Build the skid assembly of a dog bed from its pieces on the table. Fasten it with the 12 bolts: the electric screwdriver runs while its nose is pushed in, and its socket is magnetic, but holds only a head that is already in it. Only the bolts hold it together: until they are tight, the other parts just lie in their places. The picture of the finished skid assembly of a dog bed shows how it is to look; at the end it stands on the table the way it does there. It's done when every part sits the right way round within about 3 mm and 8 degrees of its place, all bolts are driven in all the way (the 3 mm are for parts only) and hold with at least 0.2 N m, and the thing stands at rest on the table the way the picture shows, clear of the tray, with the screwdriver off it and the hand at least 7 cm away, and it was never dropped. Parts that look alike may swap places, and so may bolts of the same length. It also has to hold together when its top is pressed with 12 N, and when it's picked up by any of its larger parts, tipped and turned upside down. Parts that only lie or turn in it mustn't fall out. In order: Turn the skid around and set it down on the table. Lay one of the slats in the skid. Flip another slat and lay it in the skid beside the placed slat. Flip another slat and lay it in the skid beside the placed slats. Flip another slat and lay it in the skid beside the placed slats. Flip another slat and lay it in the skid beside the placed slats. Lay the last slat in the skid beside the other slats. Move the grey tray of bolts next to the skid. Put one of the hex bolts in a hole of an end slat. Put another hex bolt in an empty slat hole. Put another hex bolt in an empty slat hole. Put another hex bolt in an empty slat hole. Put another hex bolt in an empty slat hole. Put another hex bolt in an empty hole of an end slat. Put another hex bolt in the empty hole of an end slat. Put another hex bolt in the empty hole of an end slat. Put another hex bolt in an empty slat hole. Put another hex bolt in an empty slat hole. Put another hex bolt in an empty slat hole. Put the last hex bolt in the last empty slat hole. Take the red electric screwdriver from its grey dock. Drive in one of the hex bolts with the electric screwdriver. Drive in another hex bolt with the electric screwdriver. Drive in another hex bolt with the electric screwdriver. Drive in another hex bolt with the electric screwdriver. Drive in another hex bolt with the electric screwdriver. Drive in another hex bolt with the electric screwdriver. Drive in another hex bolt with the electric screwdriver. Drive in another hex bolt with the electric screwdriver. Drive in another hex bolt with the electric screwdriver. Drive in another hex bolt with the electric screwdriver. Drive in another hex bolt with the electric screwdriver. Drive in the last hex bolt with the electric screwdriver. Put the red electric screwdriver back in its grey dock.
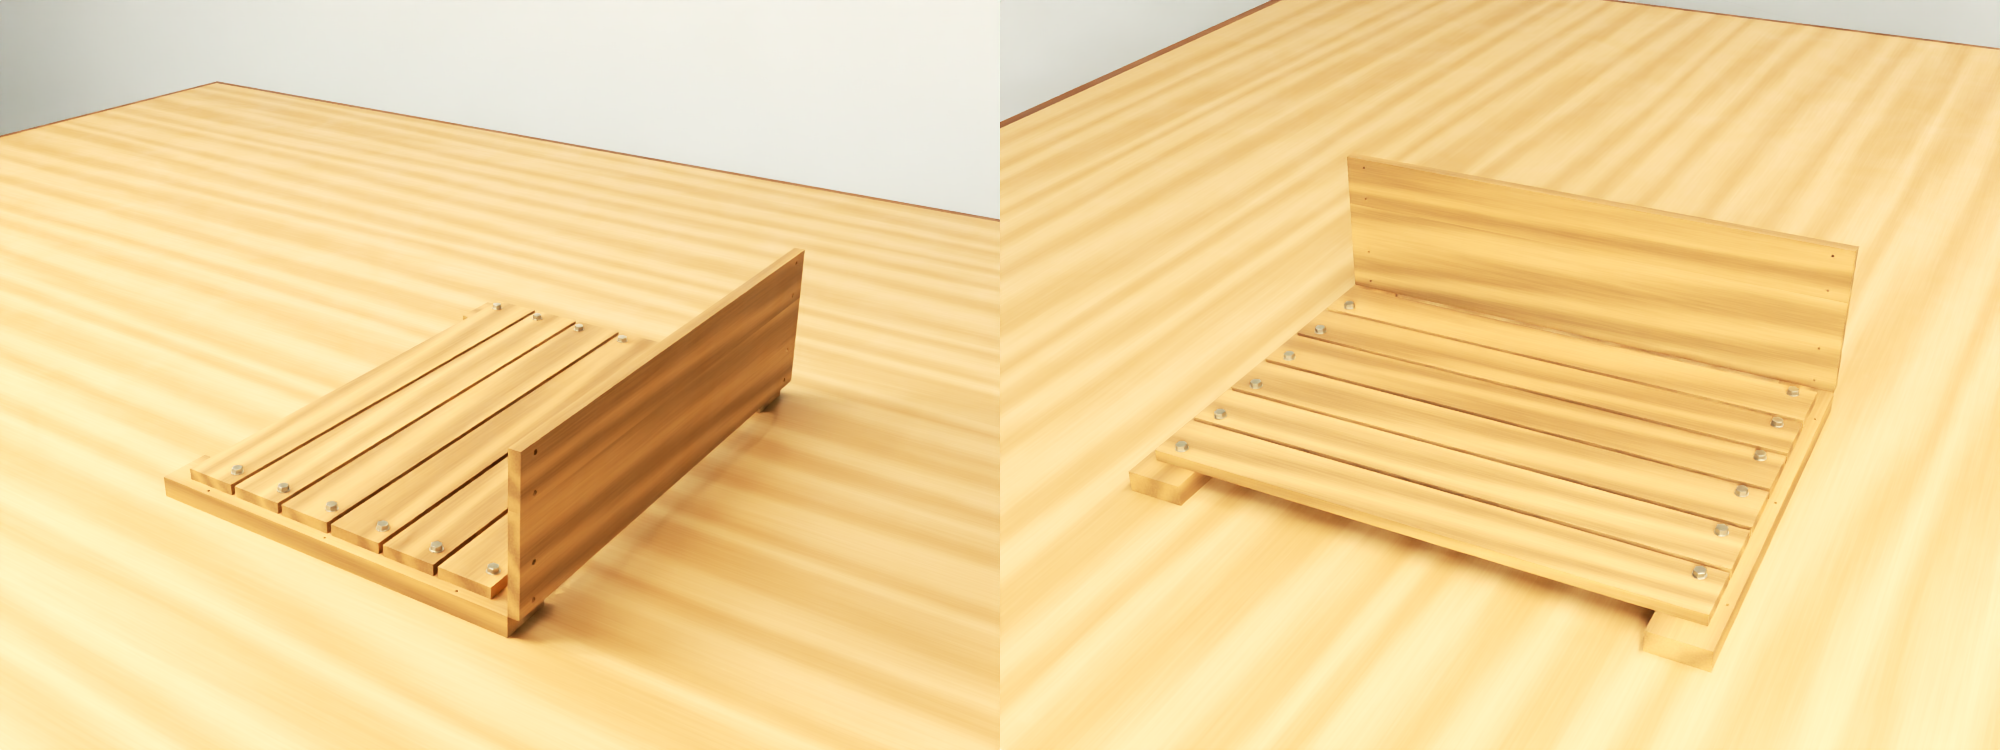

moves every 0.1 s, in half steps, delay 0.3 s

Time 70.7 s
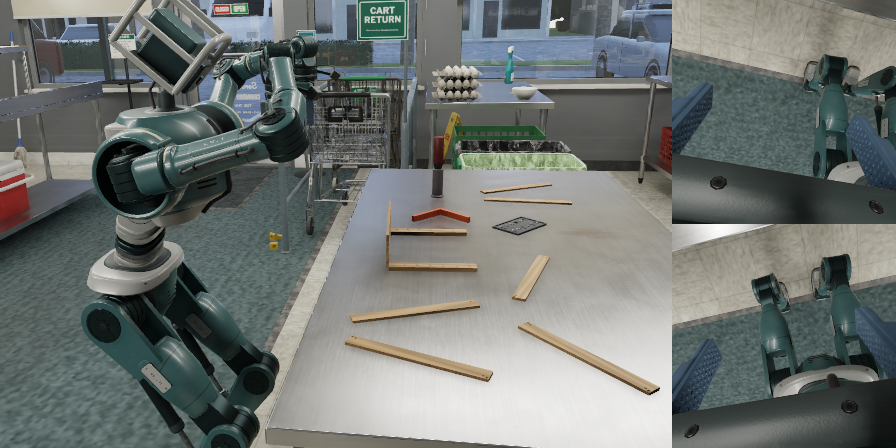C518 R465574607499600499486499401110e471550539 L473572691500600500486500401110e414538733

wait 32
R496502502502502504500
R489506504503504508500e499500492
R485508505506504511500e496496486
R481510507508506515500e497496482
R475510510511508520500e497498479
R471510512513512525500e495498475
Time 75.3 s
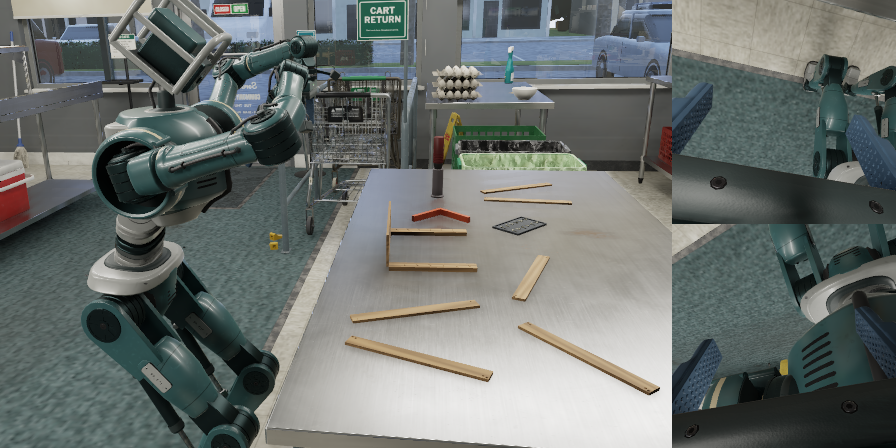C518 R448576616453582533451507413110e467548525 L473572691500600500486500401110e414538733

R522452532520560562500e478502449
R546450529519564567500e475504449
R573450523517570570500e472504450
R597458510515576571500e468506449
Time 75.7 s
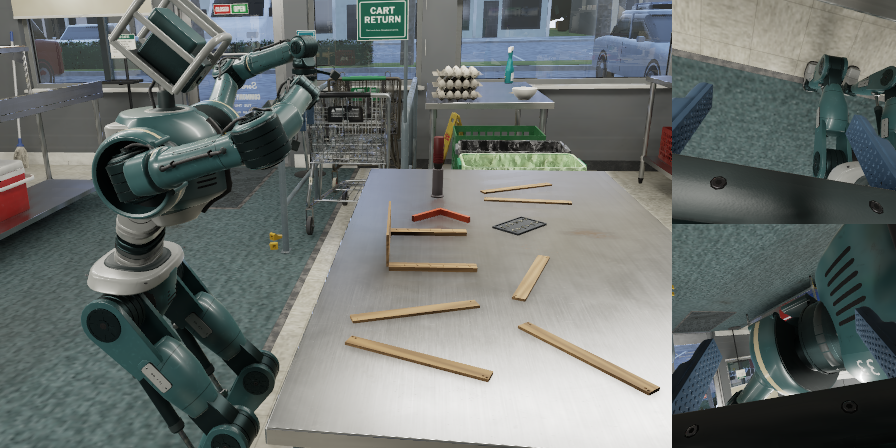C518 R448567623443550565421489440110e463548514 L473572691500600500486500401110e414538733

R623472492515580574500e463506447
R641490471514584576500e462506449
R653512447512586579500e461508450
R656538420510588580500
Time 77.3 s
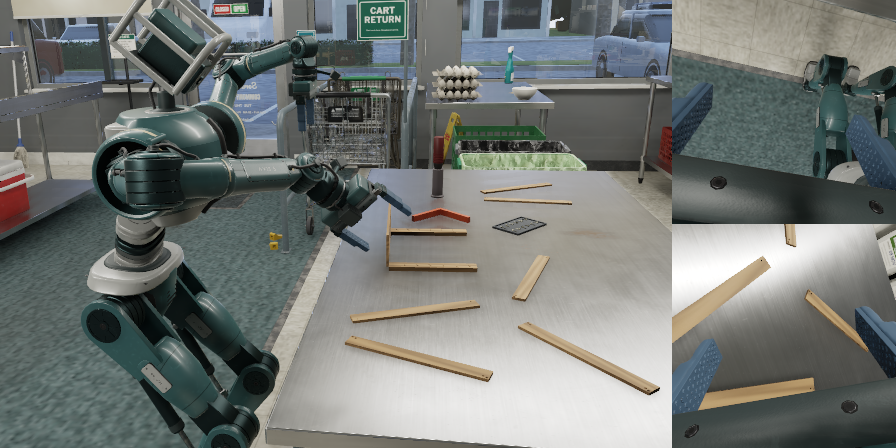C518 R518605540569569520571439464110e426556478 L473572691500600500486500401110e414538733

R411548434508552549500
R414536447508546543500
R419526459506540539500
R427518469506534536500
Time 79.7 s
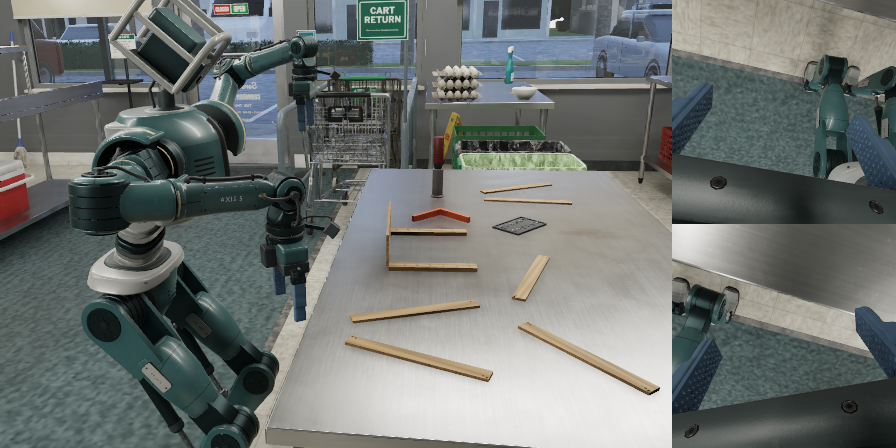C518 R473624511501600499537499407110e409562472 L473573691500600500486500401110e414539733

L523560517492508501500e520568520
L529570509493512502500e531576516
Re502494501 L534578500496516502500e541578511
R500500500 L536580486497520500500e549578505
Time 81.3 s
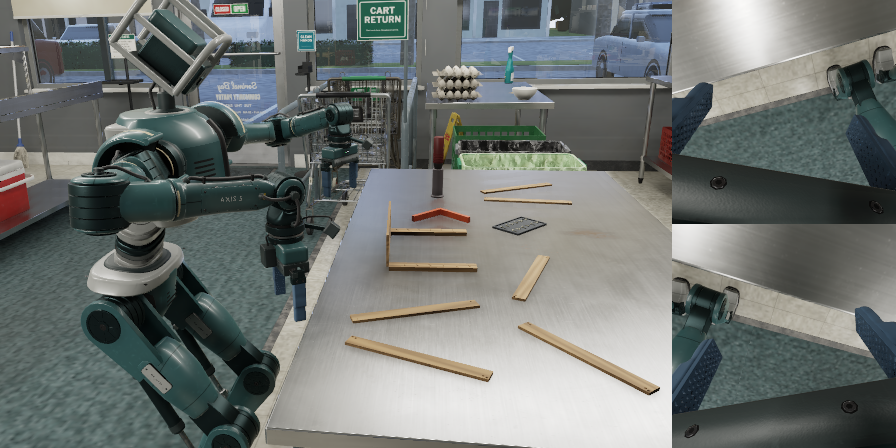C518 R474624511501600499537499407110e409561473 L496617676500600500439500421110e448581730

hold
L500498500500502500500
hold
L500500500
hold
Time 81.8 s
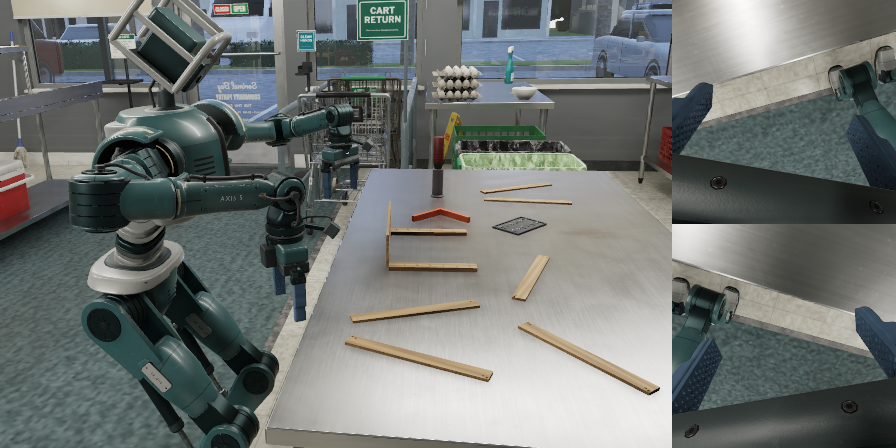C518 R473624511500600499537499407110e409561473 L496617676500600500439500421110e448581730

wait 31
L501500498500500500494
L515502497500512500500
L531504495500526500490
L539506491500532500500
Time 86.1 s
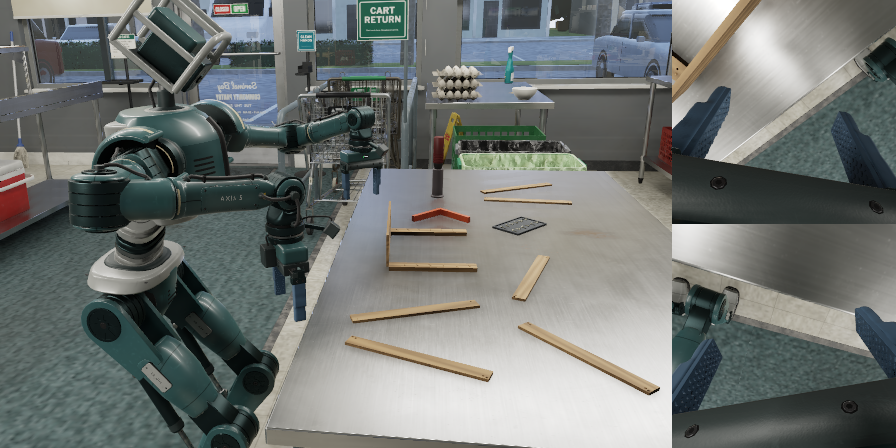C518 R473624511500600499537499407110e409561473 L513619672500600499408500460076e461585721

L538506490500534497494
L536508492500534497500
L536514492500534500500
L525524492500530500500
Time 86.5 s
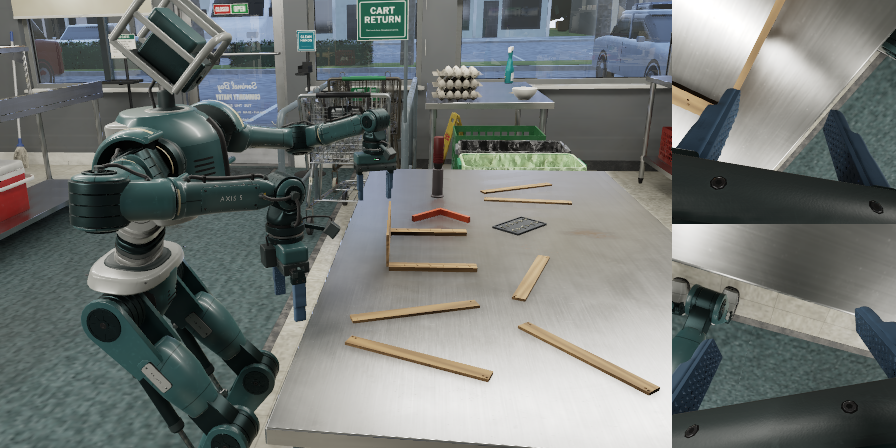C518 R473624511501600499537499407110e409561473 L522620670500600499401500486063e466586716

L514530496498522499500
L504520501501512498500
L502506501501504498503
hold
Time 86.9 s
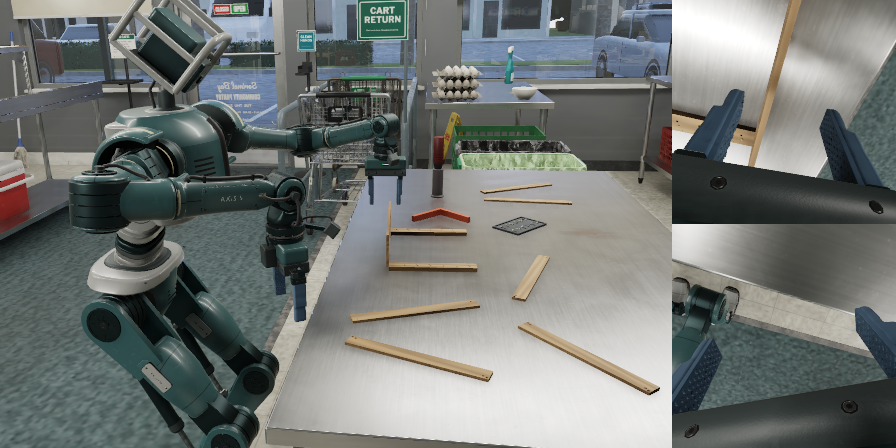C518 R473624511501600499537499407110e409561473 L527625669500600499400500508063e469587713

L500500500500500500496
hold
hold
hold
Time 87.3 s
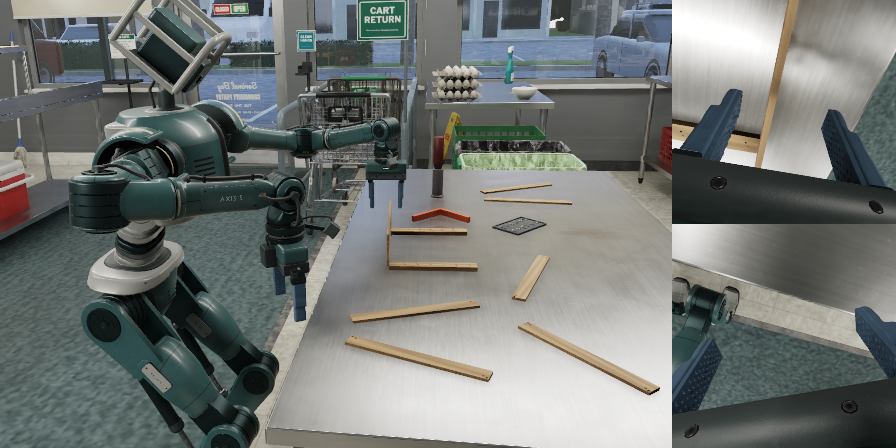C518 R473624511501600499537499407110e409561473 L528626669500600499401500510066e469587712

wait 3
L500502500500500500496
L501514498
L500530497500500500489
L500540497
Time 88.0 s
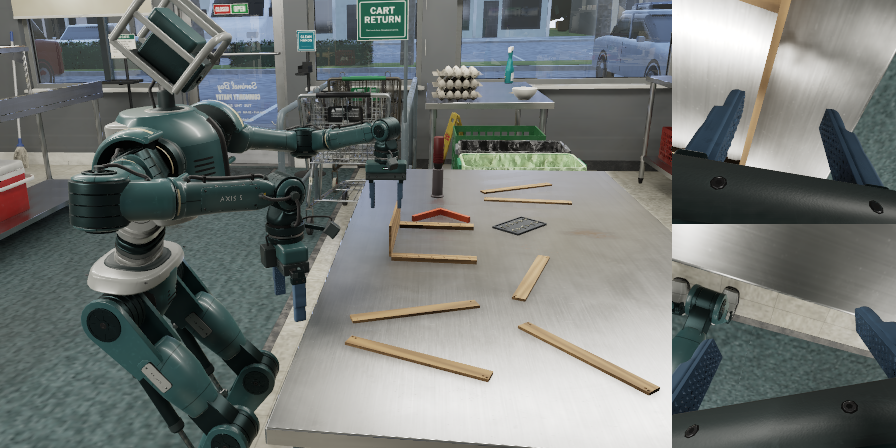C518 R473624511500600499537499407110e409561473 L528626669500600499401500510062e469588712

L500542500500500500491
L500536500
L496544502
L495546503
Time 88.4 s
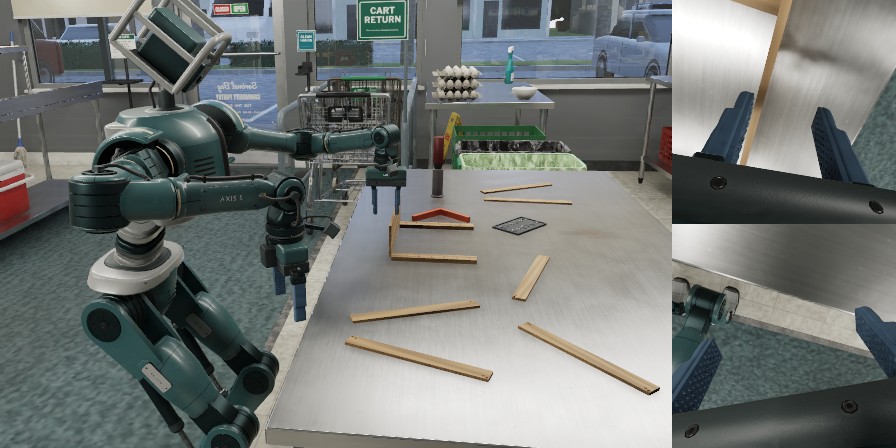C518 R473624511501600499537499407110e409561473 L528632669501600499401501510044e469590712

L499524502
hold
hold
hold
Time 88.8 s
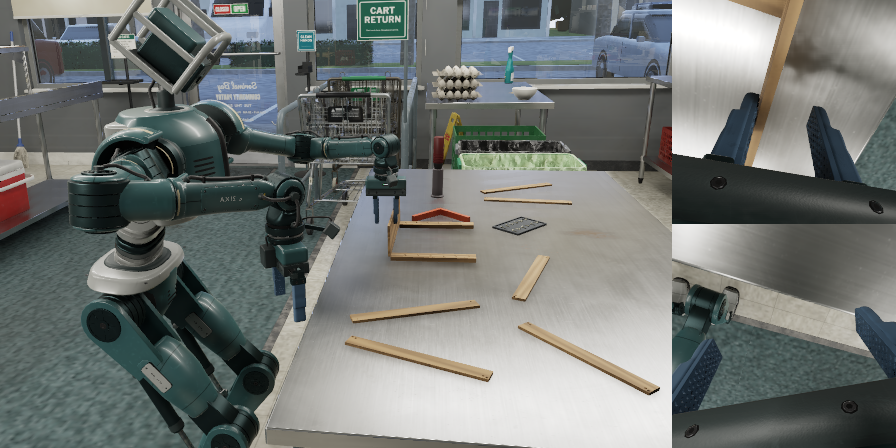C518 R474625511500600499537499407110e409561473 L528639669500600500401500510041e468592712

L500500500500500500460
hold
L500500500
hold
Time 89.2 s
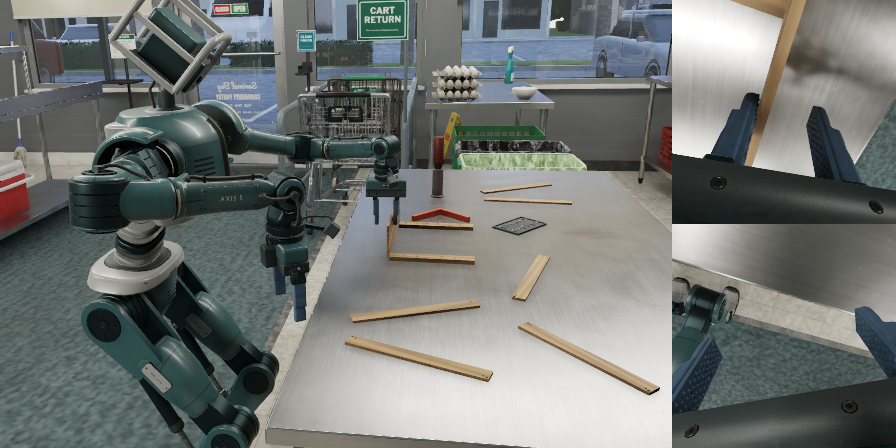C518 R473624511501600499537499407110e409561473 L528638669500600499401500510040e468592712

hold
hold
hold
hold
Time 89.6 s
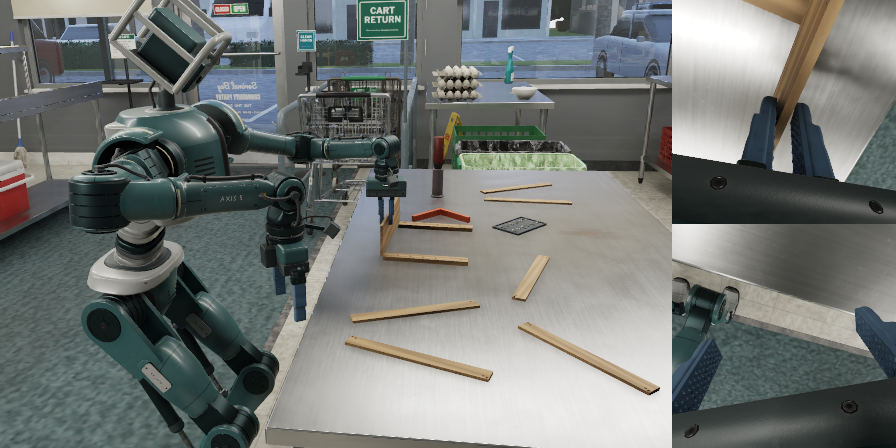C518 R473624511501600499537499407110e409561473 L528638669500600500401500510009e468592712

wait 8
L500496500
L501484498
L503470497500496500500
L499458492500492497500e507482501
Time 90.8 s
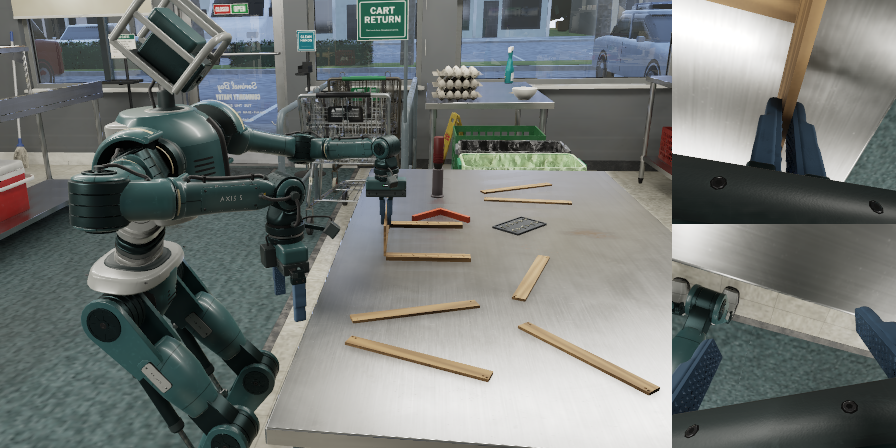C518 R473624511501600499537499407110e409561473 L528638669500600499401500510006e468592712

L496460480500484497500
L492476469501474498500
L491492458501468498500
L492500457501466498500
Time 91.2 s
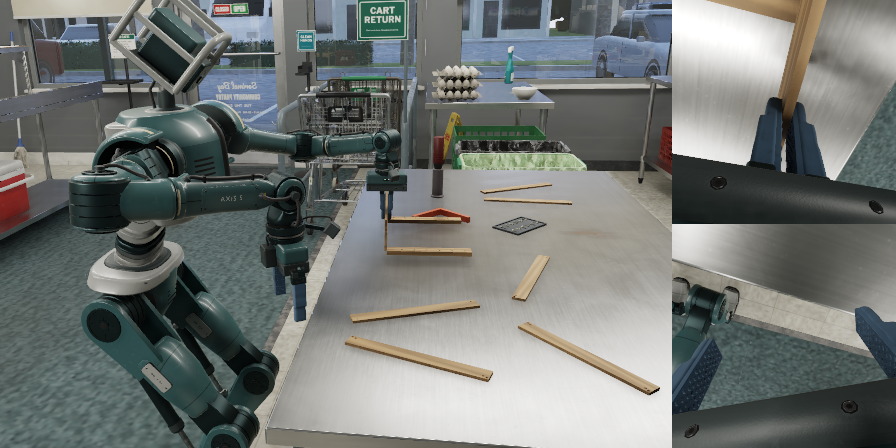C518 R473624511500600499537499407110e409562473 L527631667500600499400500505006e469589712

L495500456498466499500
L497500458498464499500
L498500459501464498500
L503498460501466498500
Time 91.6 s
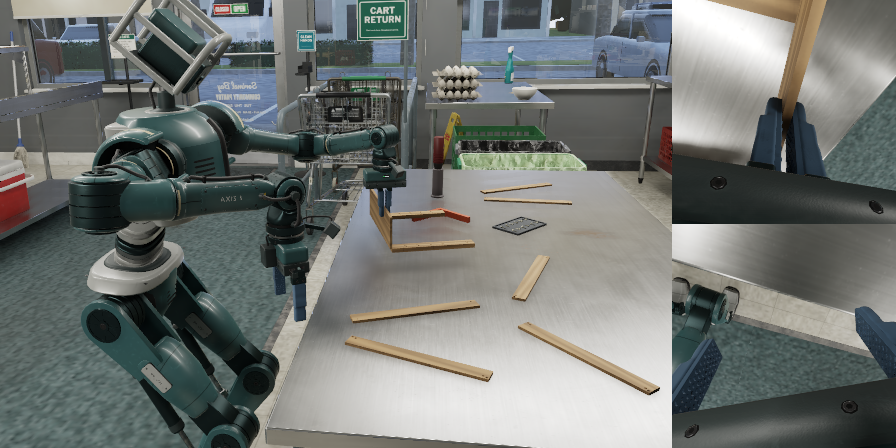C518 R473624511500600499537499407110e409562473 L526630658501600500402500480006e473591707

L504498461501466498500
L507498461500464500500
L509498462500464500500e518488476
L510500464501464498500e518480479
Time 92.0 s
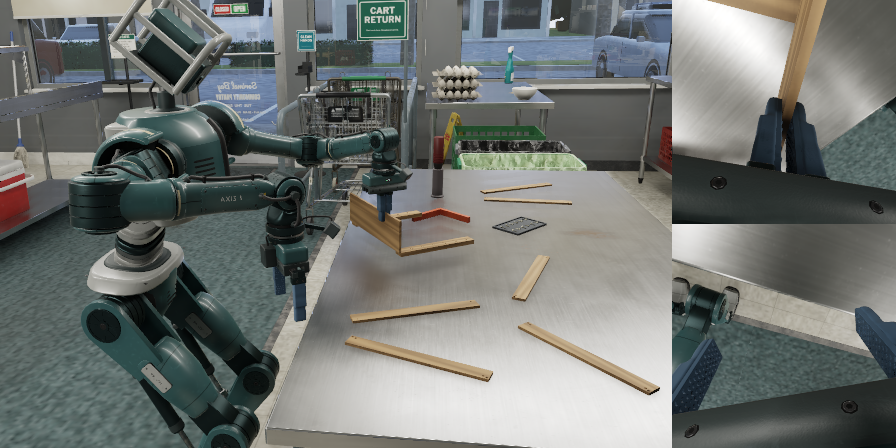C518 R473624511500600499537499407110e409562473 L526630649501600500412501453006e476593701

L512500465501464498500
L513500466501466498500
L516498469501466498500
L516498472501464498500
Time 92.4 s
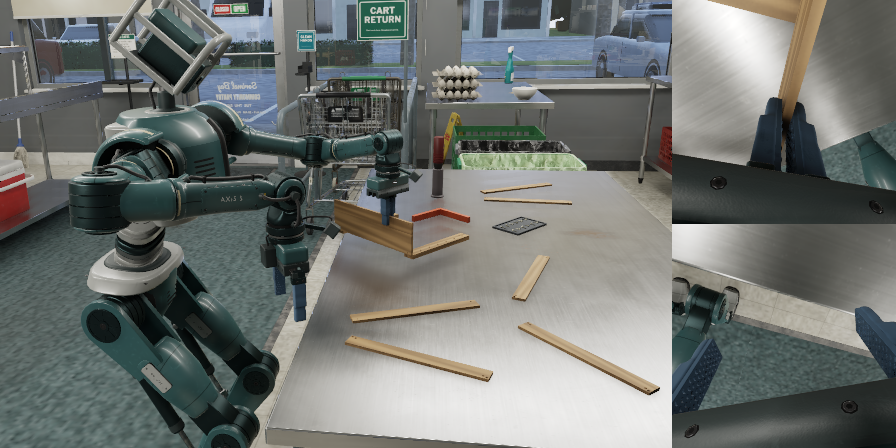C518 R473624511500600499537499407110e409562473 L528630641501600500429500430006e480591695

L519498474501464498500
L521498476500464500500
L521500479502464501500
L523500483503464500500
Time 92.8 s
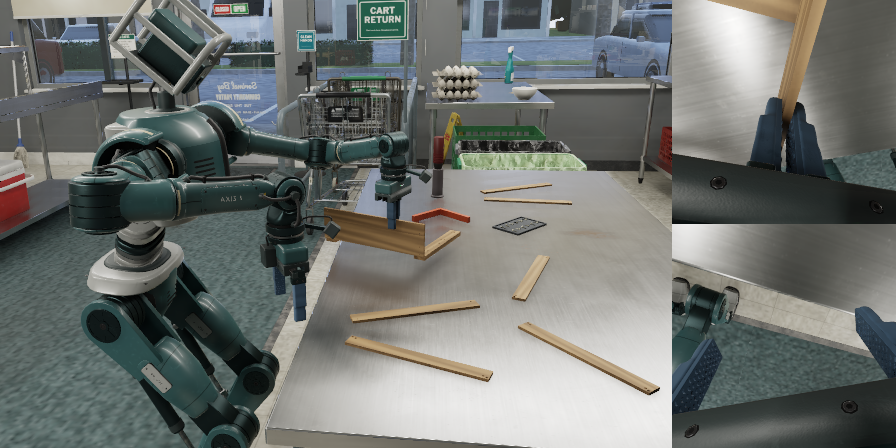C518 R473624511500600499537499407110e409562473 L531630634501600500451501413006e483591688

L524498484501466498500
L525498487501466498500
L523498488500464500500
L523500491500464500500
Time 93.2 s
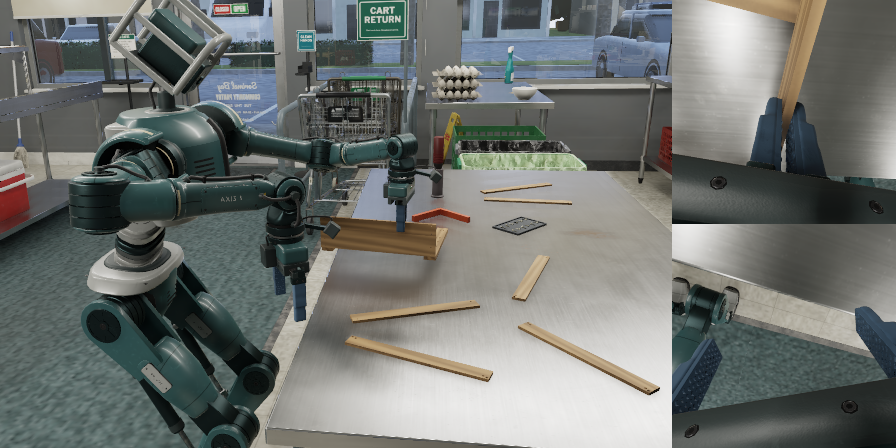C518 R473624511500600499537499407110e409562473 L537630629501600500478501403006e485591681

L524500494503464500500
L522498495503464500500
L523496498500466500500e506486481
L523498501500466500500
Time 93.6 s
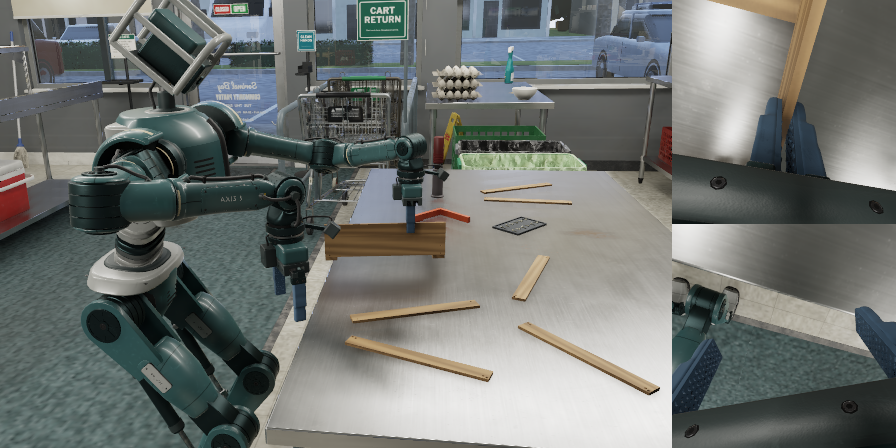C518 R473624511500600499537499407110e409562473 L542630626501600500506500400006e487590675

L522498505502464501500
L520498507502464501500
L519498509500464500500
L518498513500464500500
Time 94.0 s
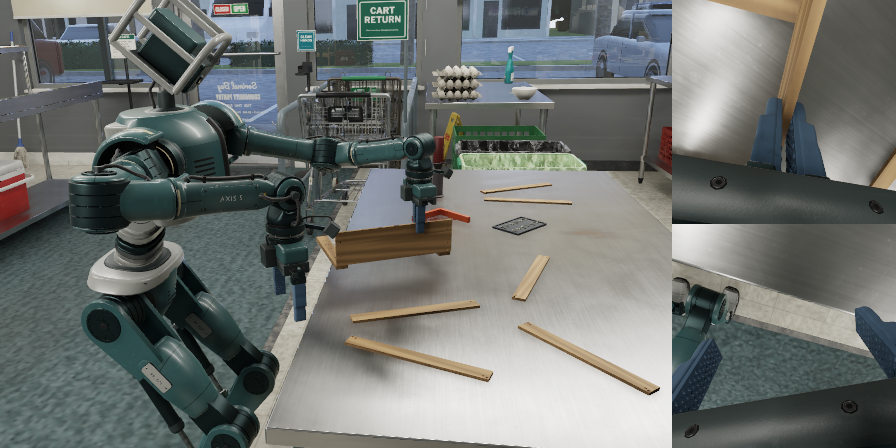C518 R473624511501600499537499407110e409561473 L548630626501600501533500406006e488588671

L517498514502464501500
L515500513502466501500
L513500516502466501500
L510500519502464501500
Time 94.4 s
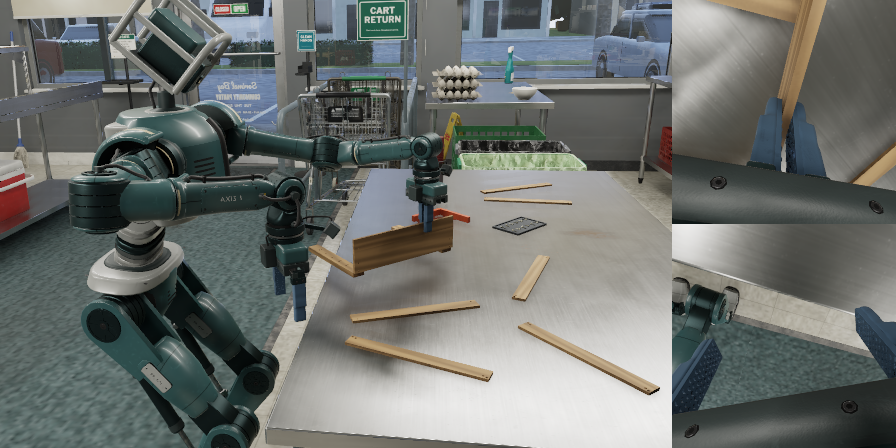C518 R473624511500600499537499407110e409561473 L552630629501600501559500419006e489586668

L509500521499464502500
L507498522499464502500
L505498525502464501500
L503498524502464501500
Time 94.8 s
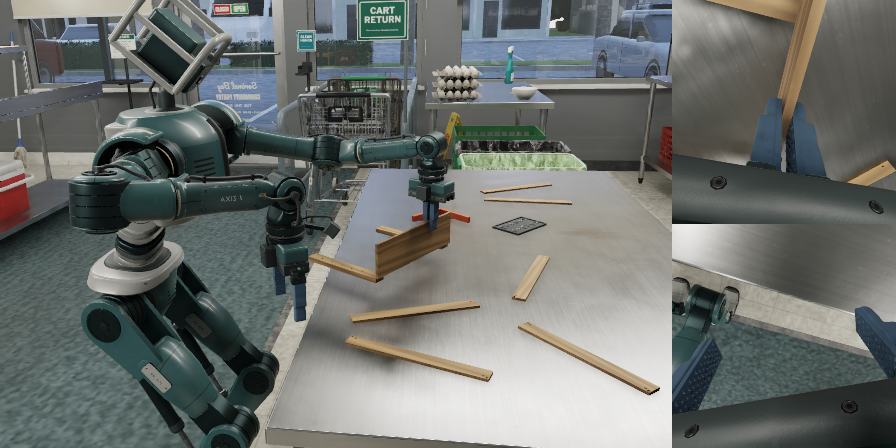C518 R473624511500600499537499407110e409561473 L555630632500600501579501439006e489586667

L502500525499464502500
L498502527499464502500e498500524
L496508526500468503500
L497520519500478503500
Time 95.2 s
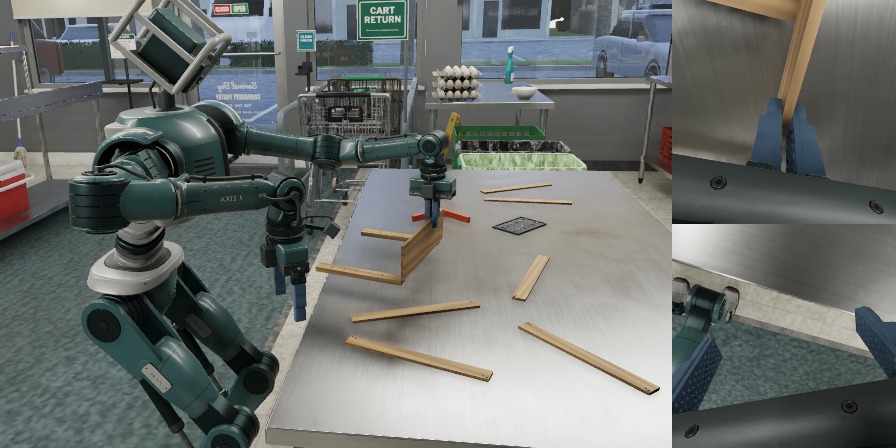C518 R473624511500600499537499407110e409561473 L557630638500600501593500464006e488586670

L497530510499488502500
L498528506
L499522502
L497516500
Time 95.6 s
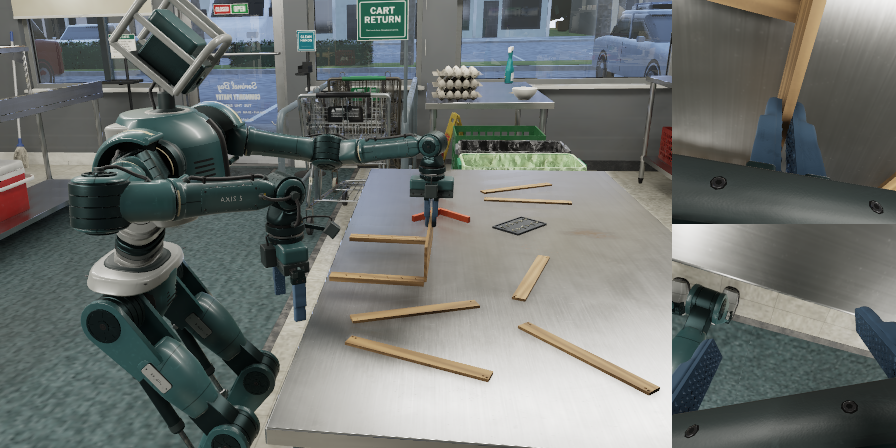C518 R473624511501600499537499407110e409562473 L557634643499600501599501484006e488588673

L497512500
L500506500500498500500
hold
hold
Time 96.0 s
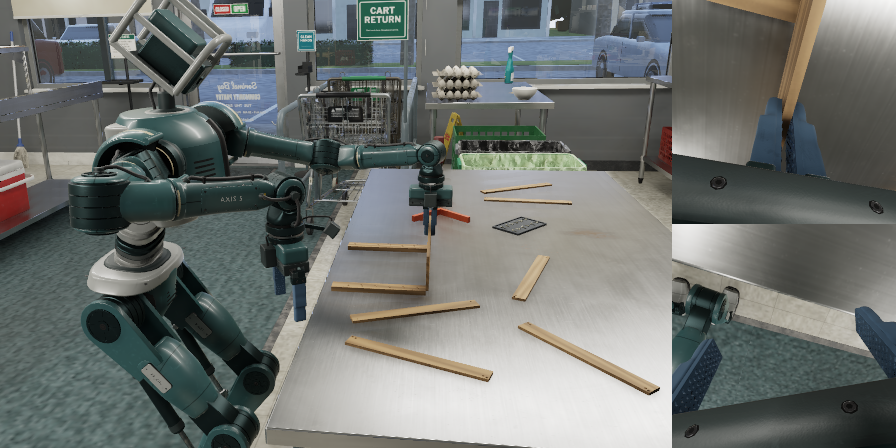C518 R473624511501600499537499407110e409562473 L556638643499600500599501485006e487590674

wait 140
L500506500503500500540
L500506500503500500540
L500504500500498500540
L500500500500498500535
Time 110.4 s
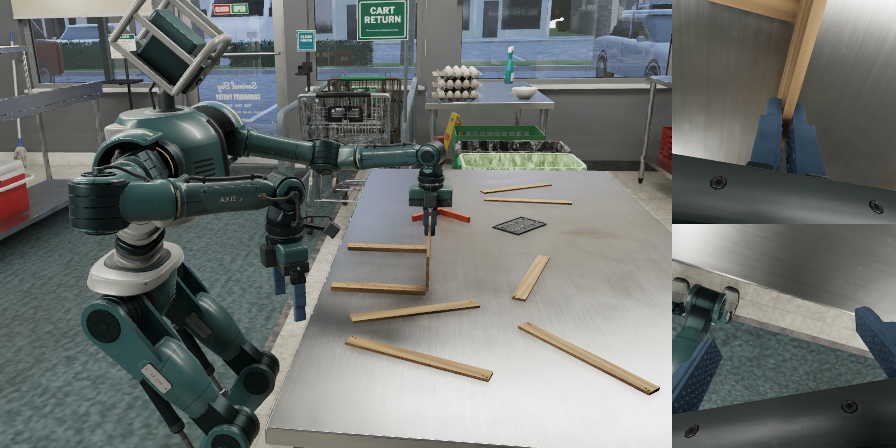C518 R473624511501600499537499407110e409562473 L556638643500600500599500485006e487590673

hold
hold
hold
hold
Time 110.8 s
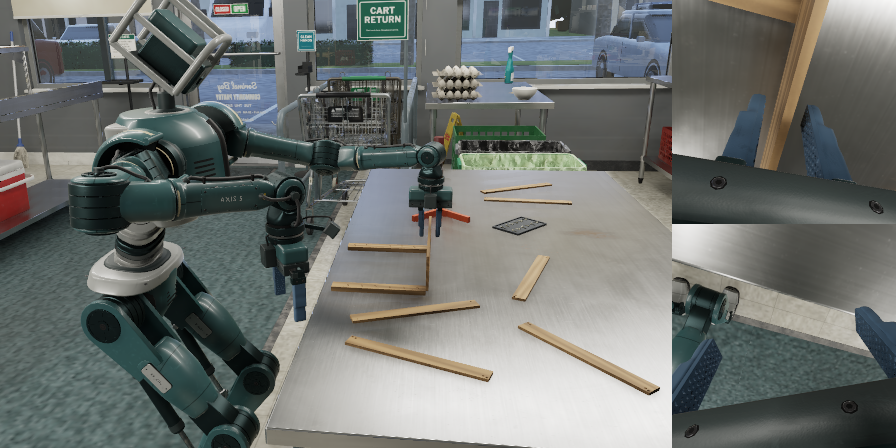C518 R473624511501600499537499407110e409562473 L556639643500600501599501486040e487590673

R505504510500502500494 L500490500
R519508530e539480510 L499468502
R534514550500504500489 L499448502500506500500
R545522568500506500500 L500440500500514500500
